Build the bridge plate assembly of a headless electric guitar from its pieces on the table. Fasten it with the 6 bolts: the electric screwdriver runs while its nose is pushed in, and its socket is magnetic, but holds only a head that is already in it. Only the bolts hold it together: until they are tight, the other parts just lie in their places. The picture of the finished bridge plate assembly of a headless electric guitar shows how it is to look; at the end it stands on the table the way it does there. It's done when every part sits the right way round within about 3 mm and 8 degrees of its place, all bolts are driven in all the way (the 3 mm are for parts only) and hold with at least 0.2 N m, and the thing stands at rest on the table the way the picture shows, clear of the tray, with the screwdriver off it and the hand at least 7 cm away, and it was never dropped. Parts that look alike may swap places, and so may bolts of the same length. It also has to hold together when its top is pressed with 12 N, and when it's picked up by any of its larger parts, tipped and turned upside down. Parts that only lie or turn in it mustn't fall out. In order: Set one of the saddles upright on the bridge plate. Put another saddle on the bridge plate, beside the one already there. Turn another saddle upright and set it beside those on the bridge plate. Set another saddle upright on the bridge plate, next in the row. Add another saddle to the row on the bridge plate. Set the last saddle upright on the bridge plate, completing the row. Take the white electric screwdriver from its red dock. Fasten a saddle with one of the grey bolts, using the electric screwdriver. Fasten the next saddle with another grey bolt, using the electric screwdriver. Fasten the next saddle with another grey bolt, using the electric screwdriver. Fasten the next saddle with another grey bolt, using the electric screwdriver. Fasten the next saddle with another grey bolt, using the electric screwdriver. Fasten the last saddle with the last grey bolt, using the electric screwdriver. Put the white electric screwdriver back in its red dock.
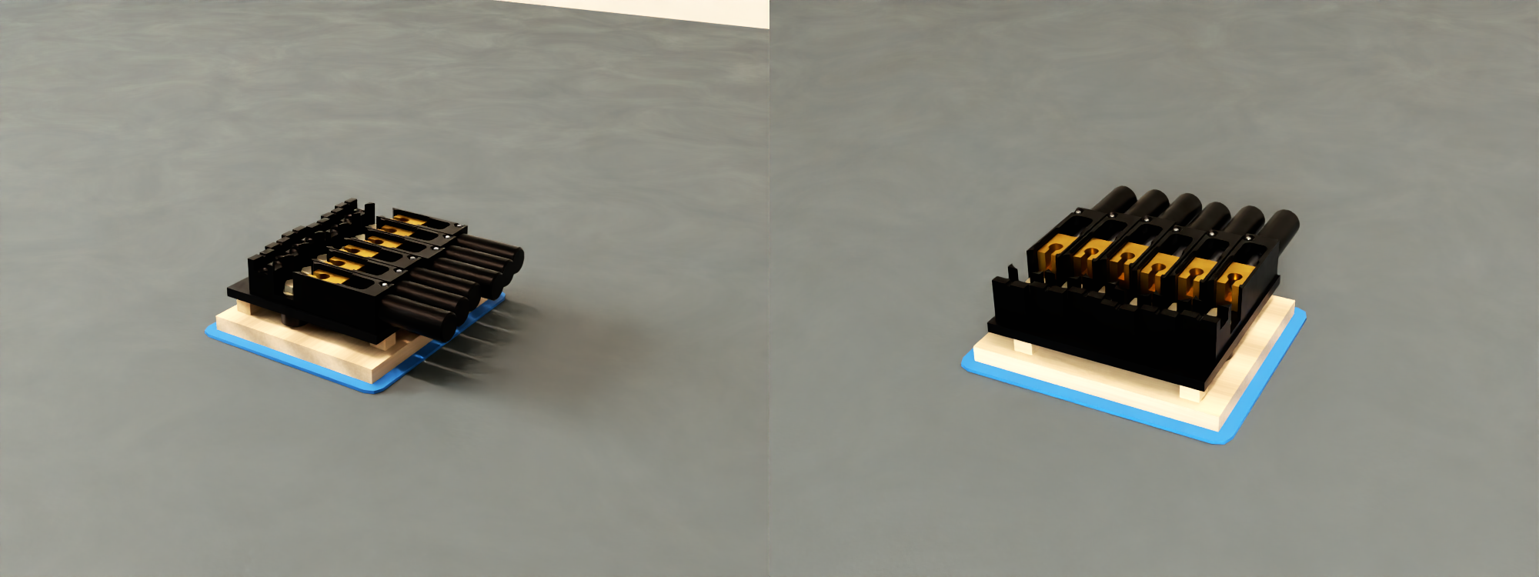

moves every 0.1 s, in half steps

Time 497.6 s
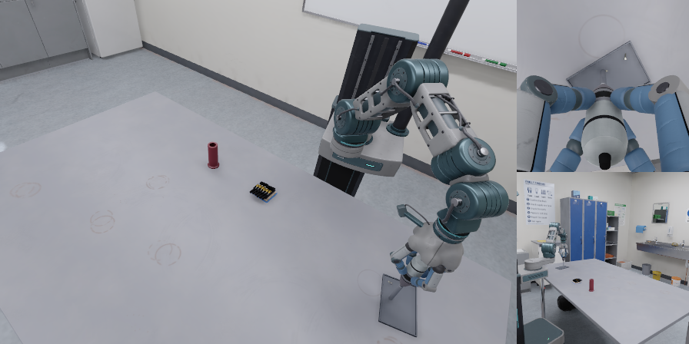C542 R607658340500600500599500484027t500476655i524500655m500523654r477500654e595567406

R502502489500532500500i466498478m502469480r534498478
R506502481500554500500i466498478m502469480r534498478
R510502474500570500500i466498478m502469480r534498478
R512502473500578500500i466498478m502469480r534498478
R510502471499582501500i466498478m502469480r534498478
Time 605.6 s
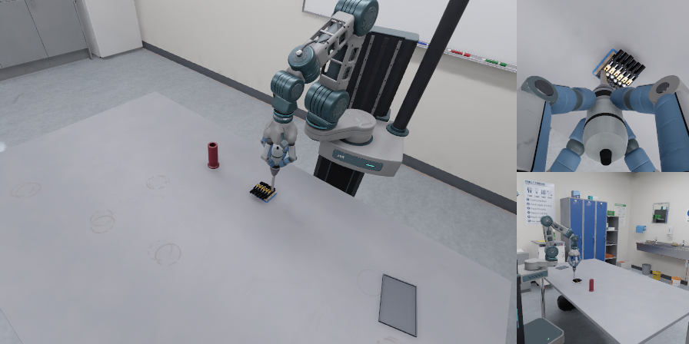C542 R527655435500600500428500570026t500477655i523500654m500522654r477500654e573551476

Ri464496476m503471482r533496479
Ri464496476m503471482r533496479
Ri464496476m503471482r533496479
Ri464496476m503471482r533496479
R500506500i464496476m503471482r533496479
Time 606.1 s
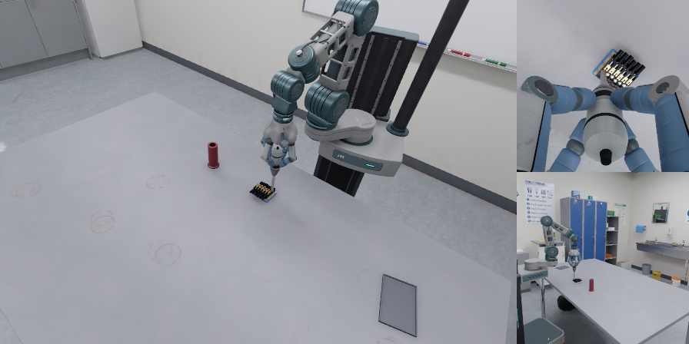C542 R527655435500600499428500570026t500477655i523500654m500522654r477500654e573551476

Ri464496476m503471482r533496479
Ri464496476m503471482r533496479
Ri464496476m503471482r533496479
Ri464496476m503471482r533496479
Ri464496476m503471482r533496479
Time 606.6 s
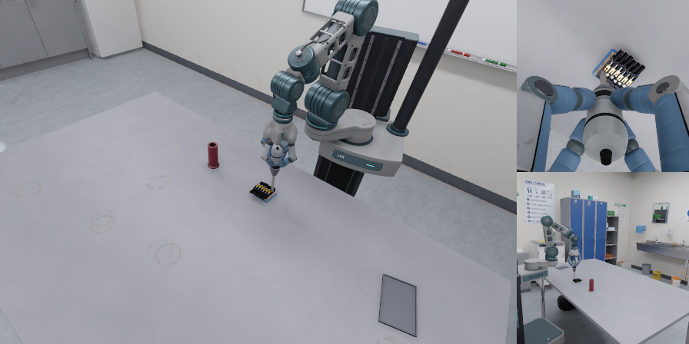C542 R527655435500600500428500570026t500477655i523500654m500522654r477500654e573551476

Ri464496476m503471482r533496479
Ri464496476m503471482r533496479
Ri464496476m503471482r533496479
Ri464496476m503471482r533496479
Ri464496476m503471482r533496479
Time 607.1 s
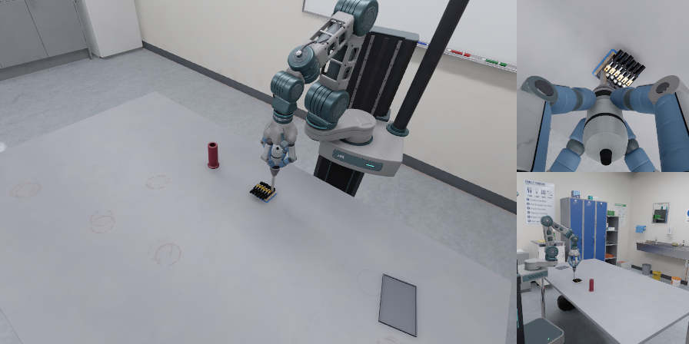C542 R527655435500600500428500570026t500477655i523500654m500522654r477500654e573551476

R500506500i464496476m503471482r533496479
Ri464496476m503471482r533496479
Ri464496476m503471482r533496479
Ri464496476m503471482r532496479
Ri464496476m503471482r532496479
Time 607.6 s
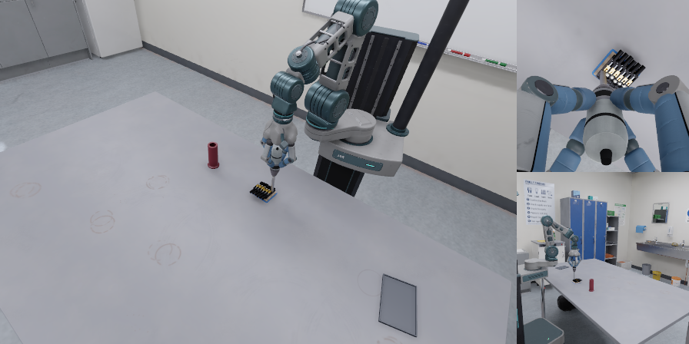C542 R527655435500600500428501570026t500477655i523500654m500522654r477500654e572551476

Ri464496476m503471482r533496479
Ri464496476m503471482r533496479
Ri464496476m503471482r533496479
Ri464496476m503471482r533496479
Ri464496476m503471482r533496479
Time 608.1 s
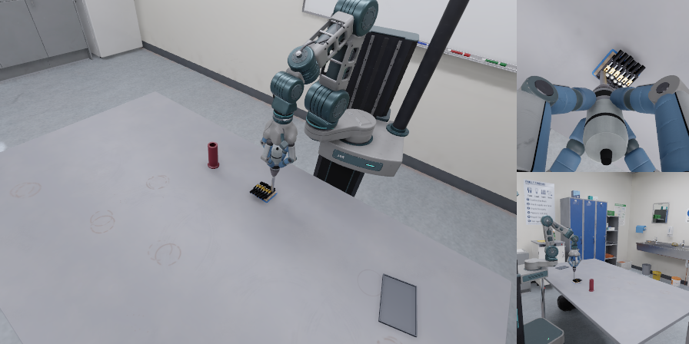C542 R527655435500600500428500570026t500477655i524500654m500522654r477500654e572551476

R501506501i464496476m503471482r532496479
Ri464496476m503471482r532496479
Ri464496476m503471482r533496479
Ri464496476m503471482r533496479
Ri464496476m503471482r533496479
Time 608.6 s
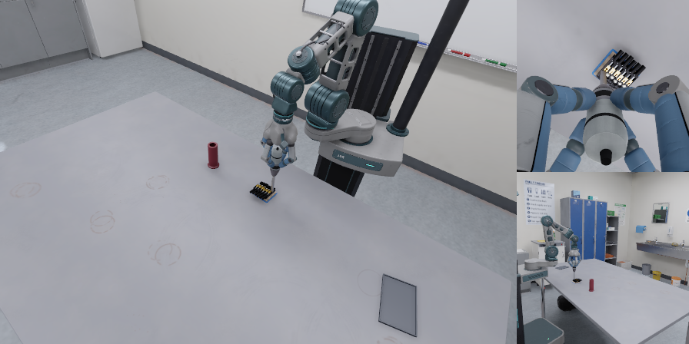C542 R527655435500600499428500570026t500477655i524500654m500522654r477500654e572551476

Ri464496476m503471482r532496479
Ri464496476m503471482r532496479
Ri464496476m503471482r532496479
Ri464496476m503471482r533496479
Ri464496476m503471482r532496479
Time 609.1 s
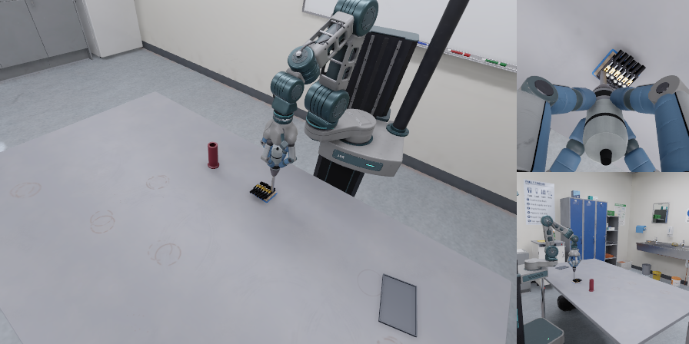C542 R527655435500600499428500570026t500477655i524500654m500522654r477500654e572551476

R500504500i464496476m503471482r532496479
R500502500i464496476m503471482r532496479
R500500500i464496476m503471482r532496479
R501498501i464496476m503471482r532496479
R501498501i464496476m503471482r532496479
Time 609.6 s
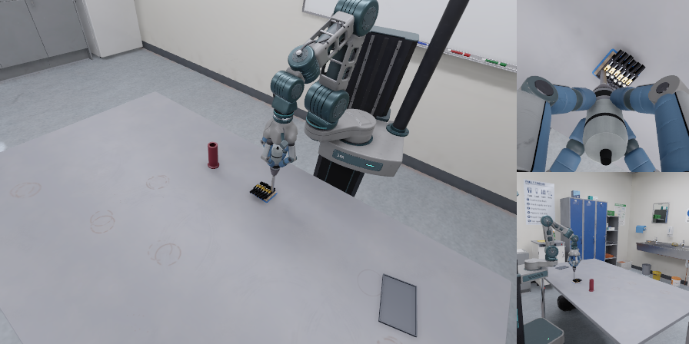C542 R527655435500600500428500570026t500477655i524500654m500522654r477500654e573551476

R500498500i464496476m503471482r533496479
Ri464496476m503471482r533496479
R500496500i464496476m503471482r533496479
Ri464496476m503471482r532496479
Ri464496476m503471482r533496479
